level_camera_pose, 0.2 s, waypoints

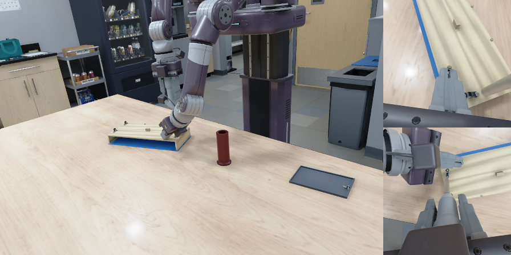R -102 290 1001, 3 100 -3, -91 4 40, 36. L -141 427 971, -50 67 55, 74 -1 67, 2. Base. Camera 487, -4 39 92, 99 10 0
R475572500503600497409504540036 L465607493450567555574499567002 B500500500

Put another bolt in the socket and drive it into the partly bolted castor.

R472569502512599491412515545000 L465607493450567555574499567000
